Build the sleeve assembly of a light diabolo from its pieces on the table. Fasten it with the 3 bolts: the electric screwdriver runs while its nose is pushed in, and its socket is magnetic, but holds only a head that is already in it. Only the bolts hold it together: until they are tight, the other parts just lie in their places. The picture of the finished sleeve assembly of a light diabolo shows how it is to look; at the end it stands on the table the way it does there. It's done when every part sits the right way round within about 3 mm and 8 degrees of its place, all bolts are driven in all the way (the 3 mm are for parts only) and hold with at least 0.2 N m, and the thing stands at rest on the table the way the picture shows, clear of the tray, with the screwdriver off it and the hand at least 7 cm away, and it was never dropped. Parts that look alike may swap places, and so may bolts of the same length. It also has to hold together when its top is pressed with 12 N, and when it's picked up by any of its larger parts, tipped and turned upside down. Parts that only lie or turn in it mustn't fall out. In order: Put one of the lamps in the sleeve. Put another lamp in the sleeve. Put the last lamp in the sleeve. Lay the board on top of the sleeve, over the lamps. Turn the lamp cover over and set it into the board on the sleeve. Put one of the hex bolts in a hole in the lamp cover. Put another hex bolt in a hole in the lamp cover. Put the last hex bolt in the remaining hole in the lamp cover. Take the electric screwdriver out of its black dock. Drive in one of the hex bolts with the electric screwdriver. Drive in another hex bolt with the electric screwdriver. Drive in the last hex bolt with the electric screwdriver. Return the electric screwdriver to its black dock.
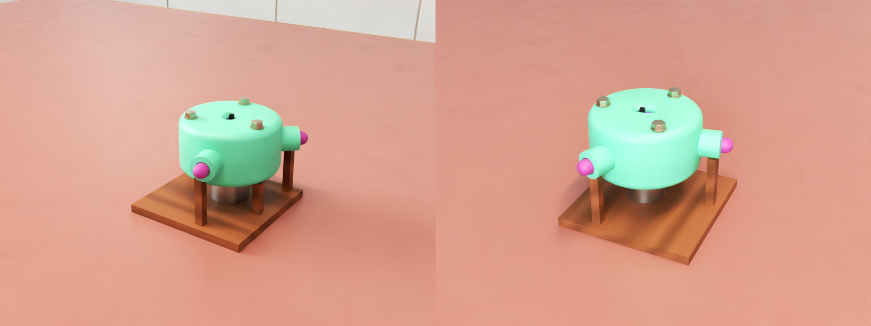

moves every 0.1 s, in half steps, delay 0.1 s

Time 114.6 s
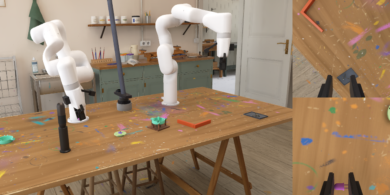C514 R415611583516597518561505421023e362502656 L604561638500600500510500600028e532494717

R611496535509488490500
R612496531509490490500
R614498530509490490500
R615500528507488489500
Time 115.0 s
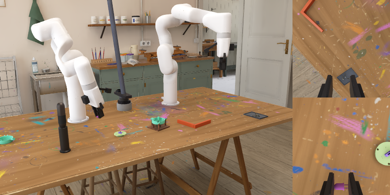C514 R438611591519595526568506427023e367498644 L604561638500600500510500600028e532494717

R617500528507488487500
R619500529507490487500
R615498528507490487500
R618498531507488487500
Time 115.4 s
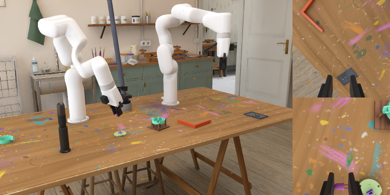C514 R461611596523592532574505433023e381495635 L604561638500600500510500600028e532494717

R618500531507490487500
R612500529507490489500
R614498530505490487500
R601506524505492489500
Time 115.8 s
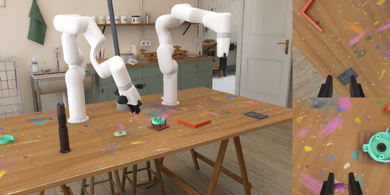C514 R484610603526588539579503439023e402495634 L604561638500600500510500600028e532494717

R592518520505492489500
R563528512504494493500
R532534504e553520510
R511526497
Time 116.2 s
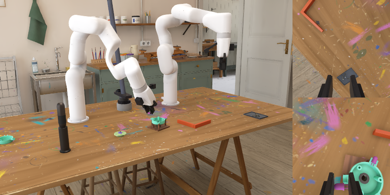C514 R502613608529585544583501444023e419499636 L604561638500600500510500600028e532494717

hold
hold
hold
R500502500
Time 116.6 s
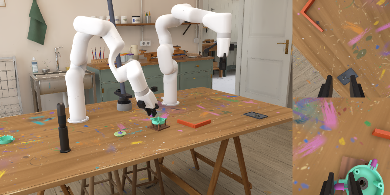C514 R503616607530585544583500444023e423500637 L604561638500600500510500600028e532494717

hold
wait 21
R498504501501500498500
R498508501
R496510501501500498500
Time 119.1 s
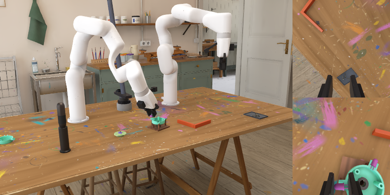C514 R503617607530584544583499444023e423500637 L604561638500600500510500600028e532494717

hold
hold
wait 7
R502502501
R502504501
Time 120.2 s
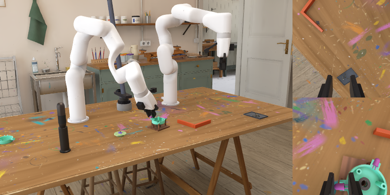C514 R503618607531584544583499444023e423500637 L604561638500600500510500600028e532494717

R502506501
hold
R502502501
hold
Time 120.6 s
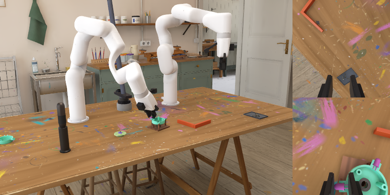C514 R503619607531584544583499444023e424501637 L604561638500600500510500600028e532494717

R502502499
hold
hold
R501500498
